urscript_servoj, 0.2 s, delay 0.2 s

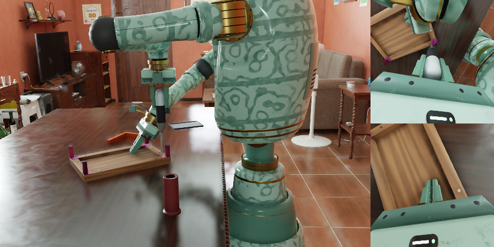R joints 57 12 -97 84 37 -56 -110, 463 64 26, 45 38 -81, 64 -77 -1, 4. L joints 90 34 -98 129 110 -100 55, 327 98 217, 1 -2 -100, -95 -30 0, 32. Torso joints 370. Base. Camera -227 1250 483, 36 -90 -26, -93 -37 -3
servoj([0.9947, 0.2027, -1.6851, 1.4576, 0.6517, -0.9826, -1.9193]) # right
rq_move(245) # right
servoj([1.5697, 0.5868, -1.7098, 2.2555, 1.9116, -1.7456, 0.9539]) # left
rq_move(181) # left
set_torso([0.370])
set_base([0.000, 0.000, 0.0000])

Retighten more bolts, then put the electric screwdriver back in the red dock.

servoj([0.9939, 0.2001, -1.6877, 1.4493, 0.6547, -0.9765, -1.9243]) # right
rq_move(239) # right
servoj([1.5707, 0.5892, -1.7072, 2.2557, 1.9145, -1.7445, 0.9502]) # left
rq_move(203) # left
set_base([0.000, 0.000, -0.0005])
